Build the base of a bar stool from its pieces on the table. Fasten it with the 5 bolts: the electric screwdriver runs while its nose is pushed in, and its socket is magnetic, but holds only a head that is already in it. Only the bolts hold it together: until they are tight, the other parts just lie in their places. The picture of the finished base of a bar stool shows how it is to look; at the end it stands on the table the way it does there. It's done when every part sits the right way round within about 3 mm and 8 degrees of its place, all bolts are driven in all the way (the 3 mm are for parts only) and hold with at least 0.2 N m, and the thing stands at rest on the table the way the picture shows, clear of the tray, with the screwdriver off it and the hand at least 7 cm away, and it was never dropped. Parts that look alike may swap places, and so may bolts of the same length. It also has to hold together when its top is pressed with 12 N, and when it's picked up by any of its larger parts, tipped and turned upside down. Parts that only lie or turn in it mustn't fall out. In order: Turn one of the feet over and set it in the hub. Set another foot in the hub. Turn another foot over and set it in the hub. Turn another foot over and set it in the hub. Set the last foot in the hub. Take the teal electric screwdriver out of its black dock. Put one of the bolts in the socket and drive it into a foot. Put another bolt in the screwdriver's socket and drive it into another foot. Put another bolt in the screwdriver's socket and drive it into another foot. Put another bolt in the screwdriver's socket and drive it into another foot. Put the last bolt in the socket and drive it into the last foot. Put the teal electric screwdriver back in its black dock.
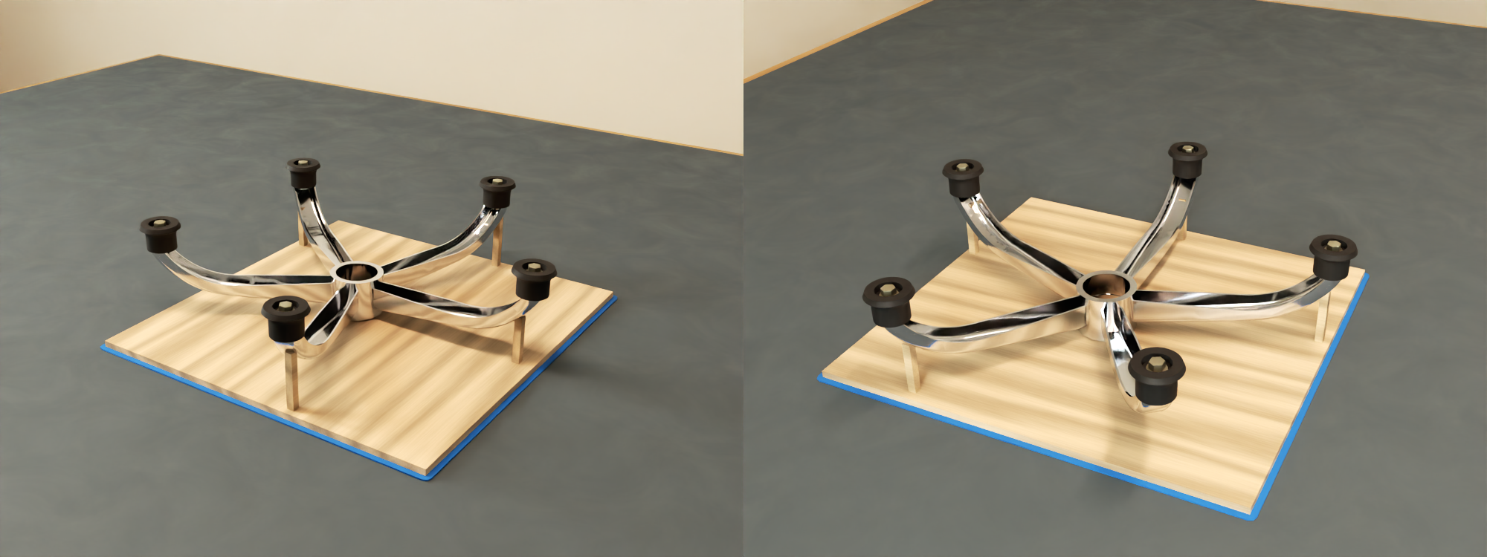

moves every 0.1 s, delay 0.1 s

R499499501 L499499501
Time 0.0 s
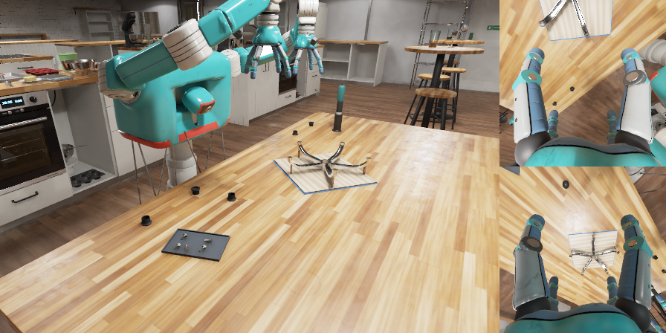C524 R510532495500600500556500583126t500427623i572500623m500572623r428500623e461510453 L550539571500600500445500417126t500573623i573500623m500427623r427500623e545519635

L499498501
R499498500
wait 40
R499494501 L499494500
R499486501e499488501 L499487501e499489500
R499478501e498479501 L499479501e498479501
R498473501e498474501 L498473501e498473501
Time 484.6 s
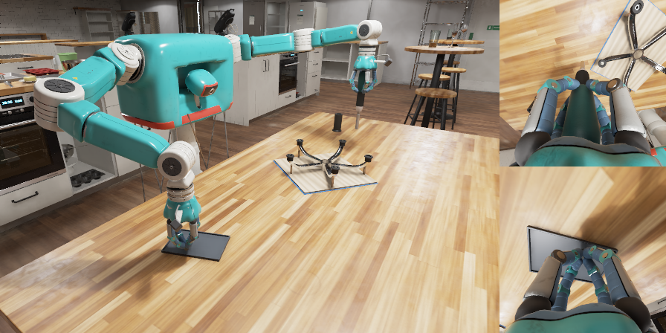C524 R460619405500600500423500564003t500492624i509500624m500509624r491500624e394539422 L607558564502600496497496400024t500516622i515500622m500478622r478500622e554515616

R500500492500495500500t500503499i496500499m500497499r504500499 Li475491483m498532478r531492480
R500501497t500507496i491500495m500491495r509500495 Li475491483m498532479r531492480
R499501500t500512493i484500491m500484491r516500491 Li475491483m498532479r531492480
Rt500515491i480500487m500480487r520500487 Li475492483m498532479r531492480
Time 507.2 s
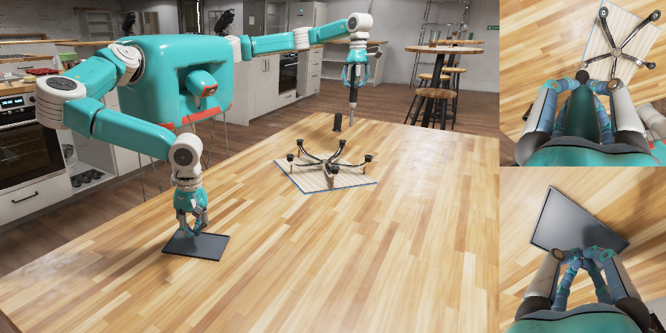C524 R464617416500600500407500536007t500490623i510500623m500510623r490500623e395538421 L595552554503599485482486403024t500516622i515500622m500478622r478500622e554514620

R514495528500464500500i495499497r506499497 L455508473486516499500i474492481r530492481
R513497528500462500500i496499498r507499497 L455513475485516500500i474492481r530492481
R513498529500462500500i496499498r507499497 L456519476485515500500i474492482m500532479r530492481
R515497529500461500500i496499498m499494497r507499497 L456522479484515500500i474492482r530492481
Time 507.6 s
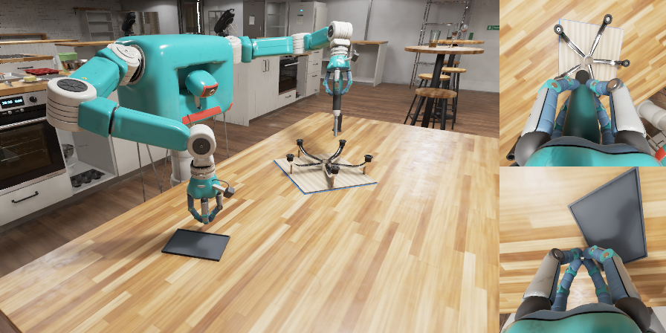C524 R470616428500600500402500482007t500490623i510500623m500510623r489500623e401539421 L575558541498593464460467415024t500516622i515500622m500478622r478500622e554520627

R516497528500461500500i496499498m499494497r507499497 L456522481484515500500i474492482r530492481
R514498527500462500500i496499498m499494497r507499497 L457522484483514500500i474492481m500533478r530492481
R513498525500462499500i496499498m499494497r506499497 L457522485482513500500i474492481r530492481
R511499525501462500500i496499498m499494497r506499496 L458524487482513500500i474492482m500532479r530492481
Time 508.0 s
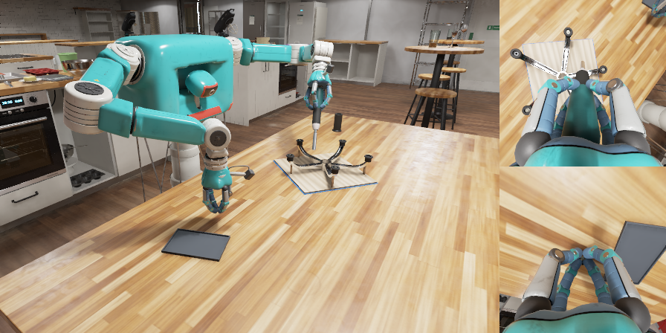C524 R477615440500600500428500430007t500490623i510500623m500510623r490500623e409541422 L556568532489582444443449436024t500516622i515500622m500478622r478500622e553531633

R512500526501462500500i496499498m499495497r506499496 L458526487482512501500i474492482r530492481
R512501527500461500500t500505497i496499498m499495497r506499497e522500505 L459528486482511501500i474492482r530492481
R512501526500461500500i496499498m499495497r506499497 L459528484481510500500i474492482r530492481
R512501524500460500500t500504498i496499498m499494497r507499497 L458530485480509500500i474492482r530492481
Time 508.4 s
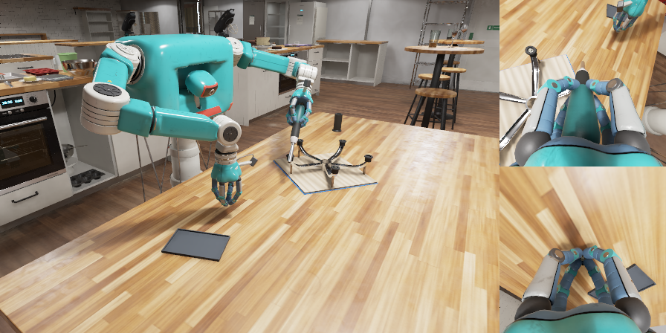C524 R482616452499600500480500402006t500490623i510500623m500510623r489500623e418542424 L538581525477564427435434463024t500516622i515500622m500478622r478500622e549546636

R511504522500462499500i496499498m499494497r507499497 L458532487479508500500i474492482r530492481
R509507520500467499500i496499498m499494497r507499497 L459533488478506499500i474492482r530492481e477546502
R507509516500474500500i496499498m499494497r506499497 L460534488478504498500i474492482r530492481
R504510511500484500500i496499498m499494497r506499497 L462534486481503498500i474492482r530492481
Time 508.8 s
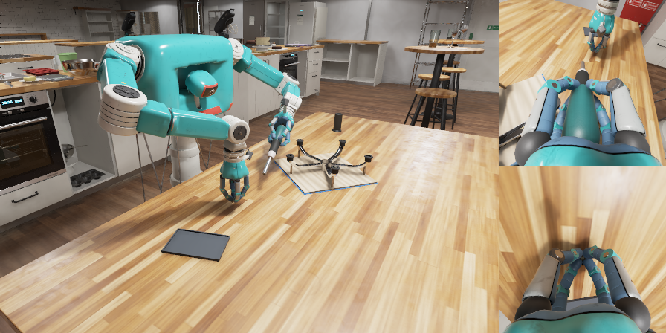C524 R487620461500600500533500406007t500490623i510500623m500510623r490500623e426543427 L520595518469538413431428493024t500516622i515500622m500478622r478500622e541566637

R502508506500492500500i496499498m499494497r506499497 L465532484484502498500t500485492i474492482r530492481
R500505503500496500500i496499498m499494497r506499497 L471528482488501498500i474492482r530492481
R500502501i496499498m499494497r506499497 L478522483493500498500i474492482r530492481
Ri496499498m499494497r506499497 L487513488i474492482r530492481
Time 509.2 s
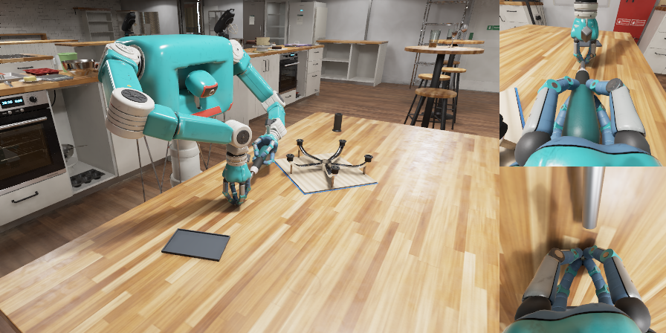C524 R488623463500600500544500410007t500490623i510500623m500510623r490500623e429546429 L506609511467520408430430510024t500516622i515500622m500478622r478500622e525586633

Rt500503498i497499499m499496498r504499498 L494507493499500499500i474492482r530492481
Rt500501500i499500500m500499500r501500500 Li474492482r530492481
R499498501t500499500i501500500m500501500r499500500 Li474492482r530492481
Rt500498500i502500500m500502500r498500500 Li474492482r530492481
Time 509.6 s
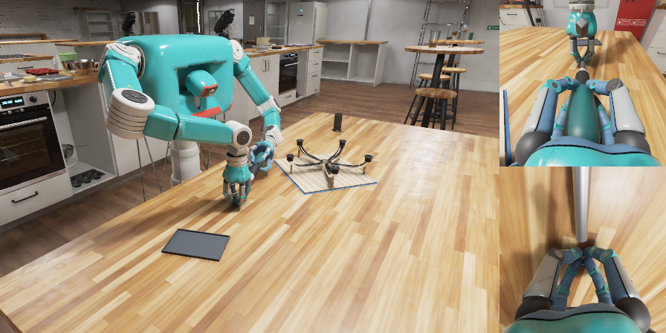C524 R488623463500600500544500410008t500490623i510500623m500511623r489500623e429546429 L503613508468519407429430511024t500516622i515500622m500478622r478500622e520591629

Rt500496500i504500500m500504500r497500500 Li474492482r530492481
Rt500495500i505500500m500505500r495500500 Li474492482r530492481
Rt500492500i509500500m500508500r492500500 Li474492482r530492481
Rt500493500m500507500 Li474492482r530492481
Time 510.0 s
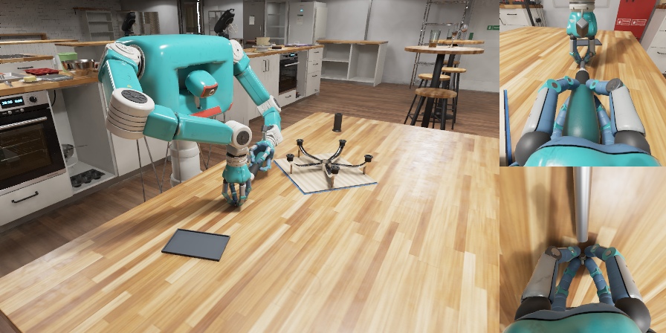C524 R488623463500600500544500410016t500485623i514500623m500515623r485500623e429546429 L504613508468519407429431511024t500516622i515500622m500478622r478500622e520591629

L499498500i474492482r530492481
Li474492482r530492481
Li474492482r530492481
Li474492482r530492481
R499498500 Li474492482r530492481
R498497497 Li474492482r530492481
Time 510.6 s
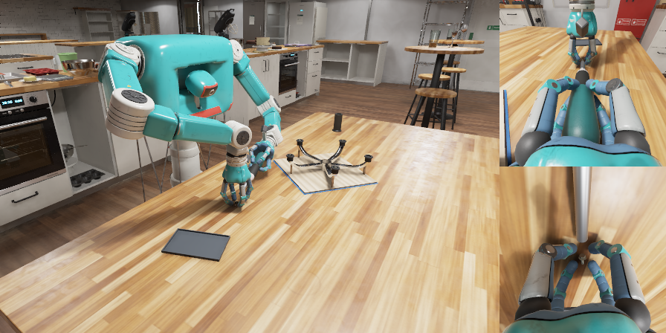C524 R488623463500600500544500410028t500479623i520500623m500521623r480500623e429546429 L503613508468519407429431511024t500516622i515500622m500478622r478500622e520591629

R497497495 Li474492482r530492481
R497498494 L498498498i474492482r530492481
R497498493 L497499495i474492482r530492481
R497498492 L497500493i474492482r530492481
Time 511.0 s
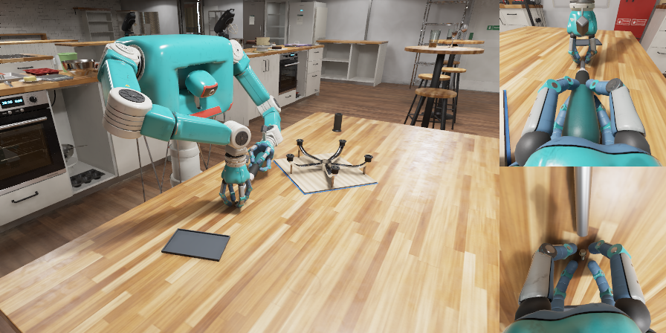C524 R487623461500600500544500410028t500479623i521500623m500521623r480500623e428545428 L503613507468519407429431511024t500516622i515500622m500478622r478500622e520591629

R498498493 L497500493i474492482r530492481
L497499493i474492482r530492481
L498499494i474492482r530492481
Li474492482r530492481
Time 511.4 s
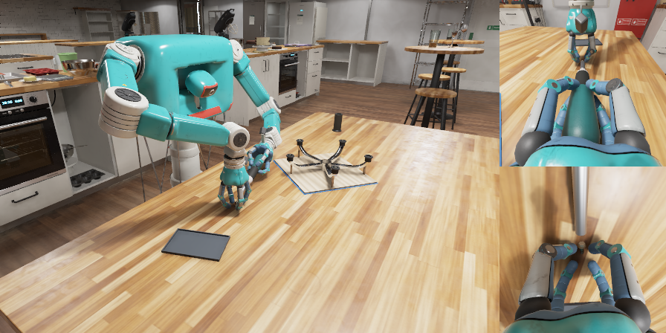C524 R487623458500600500544500410028t500479623i521500623m500521623r480500623e426545427 L502614504468519407429431511024t500516622i515500622m500478622r478500622e519592625

Li474492482r530492481
Li474492482r530492481
L499497500i474492482m500533478r530492481
Li474492482r530492481
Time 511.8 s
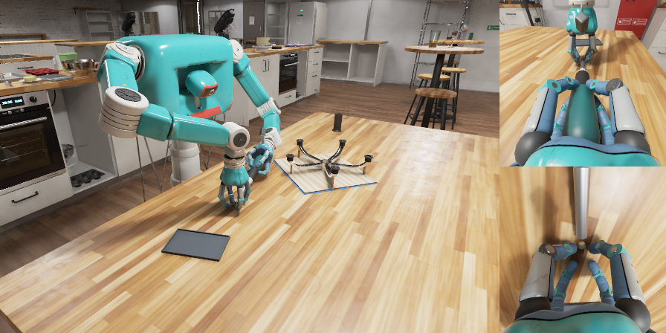C524 R487623458500600500544500410028t500479623i521500623m500521623r480500623e426545428 L502614503468519407429431511024t500516622i515500622m500478622r478500622e519592624

Li474492482r530492481
Li474492482m500532479r530492481
Li474492482r530492481
L499499501i474492482r530492481
L499500501i474492482m500533478r530492481
L499502500i474492482r530492481
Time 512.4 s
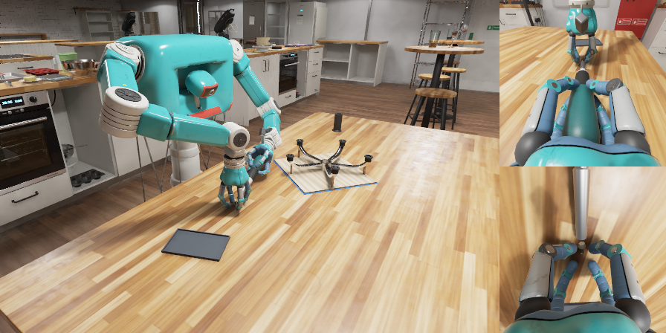C524 R487623458500600500544500410028t500479623i521500623m500521623r480500623e426545428 L502614503468519407429431511024t500516622i515500622m500478622r478500622e519593624

L499502500i474492482r530492481
L499502500i474492482m500532479r530492481
L499502501i474492482r530492481
L499503501i474492482r530492481
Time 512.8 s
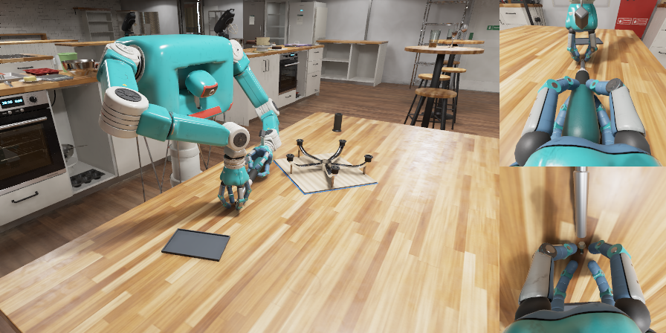C524 R487623458500600500544500410028t500479623i521500623m500521623r480500623e426545428 L502616503468519407429431511024t500516622i515500622m500478622r478500622e517594624

L499504501i474492482m500533478r530492481
L499497501i474492482r530492481
Li474492482r530492481
L500497500i474492482m500532479r530492481
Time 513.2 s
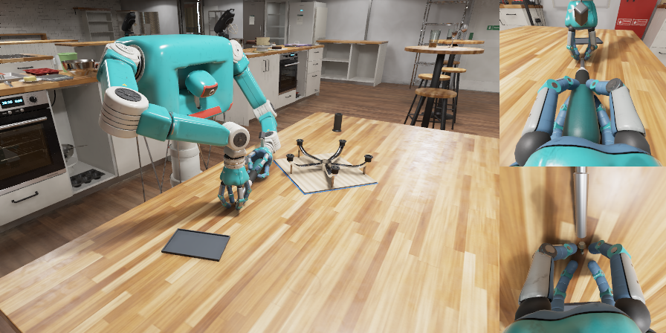C524 R487623459500600500544500410028t500479623i521500623m500521623r480500623e426545428 L502617503468518407429430511024t500516622i515500622m500478622r478500622e515595624

Li474492482r530492481
Li474492482m500533478r530492481
Li474492482r530492481
Li474492482r530492481
Li474492482r530492480
Li474492482r530492480
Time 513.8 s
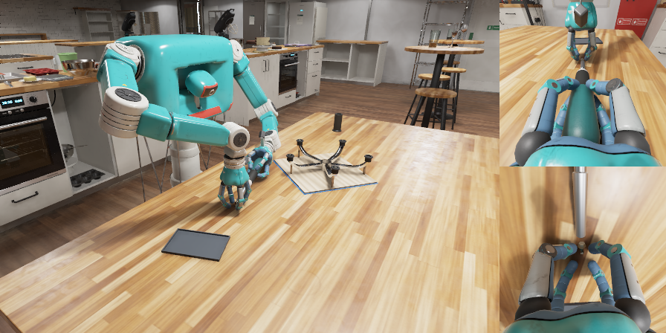C524 R487623458500600500544500410028t500479623i521500623m500521623r480500623e426545428 L502617503468519407429430511024t500516622i515500622m500478622r478500622e516595624

Li474492482r530492481
Li474492482r530492481
Li474492482r530492481
Li474492482r530492481
Li474492482r530492481
Li474492482r530492481
Li474492482r530492481
Li474492482r530492481
Li474492482r530492481
Li474492482r530492481
Li474492482r530492481
Li474492482r530492481
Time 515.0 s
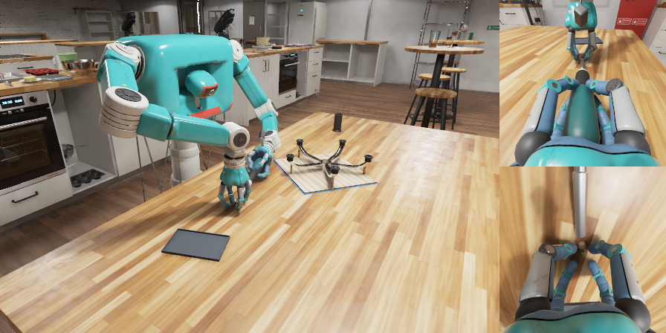C524 R487623458500600500544500410028t500479623i521500623m500521623r480500623e426545428 L502617503468519407429430511024t500516622i515500622m500478622r478500622e516594624

Li474492482r530492481
R499500501 Li474492482r530492481
R499501501t500504500i497500500m500496500r504500500 Li474492482r530492481
R499500500t500505500i490500500m500495500r505500500 Li474492482r530492481
Rt500505500i495500500m500495500r505500500 Li474492483r530492481
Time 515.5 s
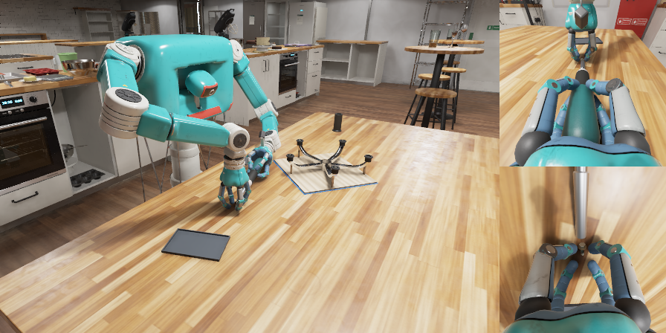C524 R487624459500600500544500410025t500481623i519500623m500519623r481500623e426545428 L502617503468519407429430511024t500516622i515500621m500478622r478500622e516594624

Rt500505500i495500500m500494500r506500500 Li474492482r530492481
Rt500505500i496500500m500494500r506500500 Li474492482r530492481
Rt500502499i498500499m500498499r502500499 Li474492483r530492481
Rt500504498i492500497m500493497r507500497 Li474492483r530492481
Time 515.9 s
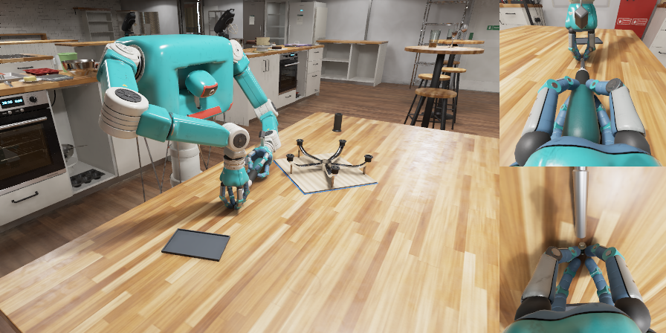C524 R487624458500600500544500410013t500487623i513500623m500513624r487500624e426545428 L502617503468519407429430511024t500515622i515500621m500478622r478500622e516594624

Rt500504498i493500497m500494497r507500497 Li474492483r530492481
Rr506500498 Li474492483r530492481
Li474492483r530492481
Li474492483r530492481
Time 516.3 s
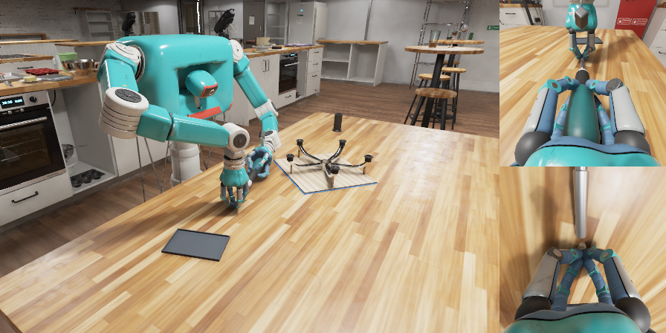C524 R487624458500600500544500410005t500490622i508500621m500509621r492500621e426545428 L502617503468519407429430511024t500515622i515500622m500478622r478500622e516594624

Li474492483r530492481
Li474492483r530492481
Li474492483r530492481
Li474492483r530492481
Li474492483r530492481
Li474492483r530492481
Li474492483r530492481
Li474492483r530492481
Li475492483r530492481
Li475492483r530492481
Li474492483r530492481
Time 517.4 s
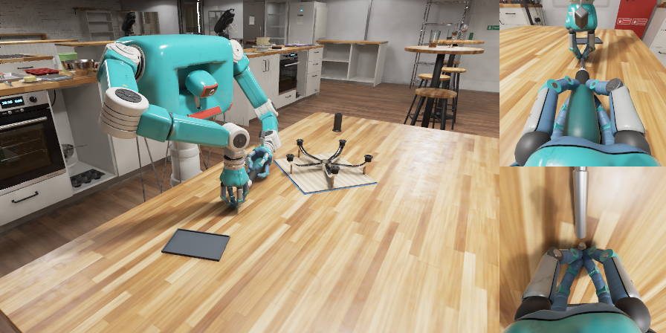C524 R487624458500600500544500410005t500490622i508500621m500509621r493500621e426545428 L502617503468519407429430511024t500515622i515500622m500478622r478500622e516594624

Li474492483r530492481
Li475492483r530492481
Li475492483r530492481
Li475492483r530492481
Li475492483r530492481
Li475492483r530492481
Li475492483r530492481
Li475492482r530492480
Li475492482r530492480
Li475492483r530492481
Li475492483r530492481
Li475492483r530492481
Li475492483r530492481
Li475492483r530492481
Li475492483r530492481
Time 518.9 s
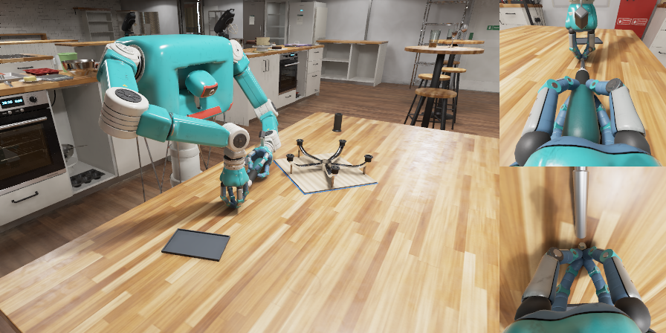C524 R487624458500600500544500410005t500490622i508500621m500509621r493500621e426545428 L502617503468519407429430511024t500515622i515500621m500478622r478500622e516594624

Li475492483r530492481
Li475492483r530492481
Li475492483r530492481
Li475492483r530492481
Li475492483r530492481
Li475492483r530492481
Li475492483r530492481
Lt500485491i475492483r530492481
Li475492483r530492481
Li475492483r530492481
Li475492483r530492481
Li475492483r530492481
Li475491483r530492481
Li475491483r530492481
Li475491483r530492481
Li475491483r530492481
Li475491483r530492481
Li475491483r530492481
Li475491483r530492481
Li475491483r530492481
Li475491483r530492481
Li475491483r530492480
Li475491483r530492480
Li475491483r530492481
Li475491483r530492481
Li475491483r530492481
Li475491483r530492480
Li475491483r530492480
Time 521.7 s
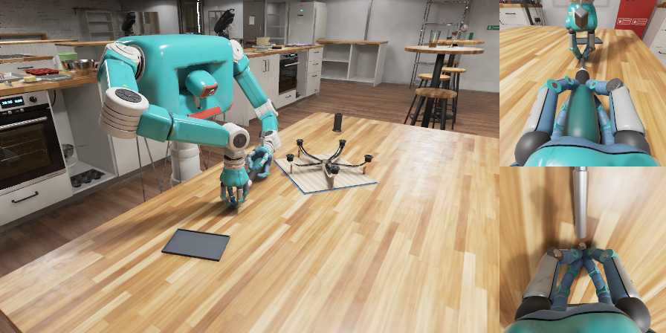C524 R487624458500600500544500410005t500490622i508500621m500509621r493500621e426545428 L502617503468519407429430511024t500515622i515500621m500478622r478500622e516594624

Li475491483r530492480
Li475491483r530492481
Li475491483r530492481
Li475491483r530492480
Li475491483r530492480
L500497499i475491483r530492480
L499495495i475491483r530492481
L498494493i475491483r530492480
Lt500485492i475491483r530492481
L499497499i475491483r530492480
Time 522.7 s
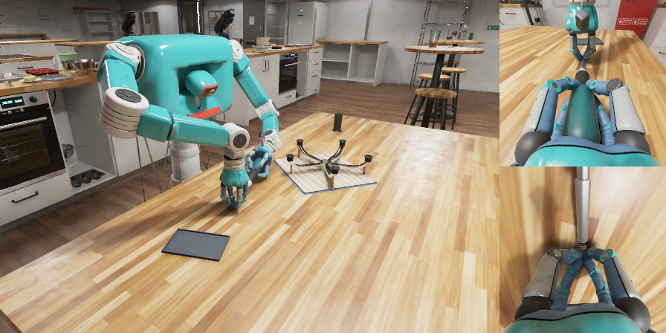C524 R487624458500600500544500410005t500490622i508500621m500509621r493500621e426545428 L501616501468519407429430511024t500515622i515500621m500478622r478500622e518594622

Li475491483r530492480
Li475491483r530492480
Li475491483r530492480
Li475491483r530492480
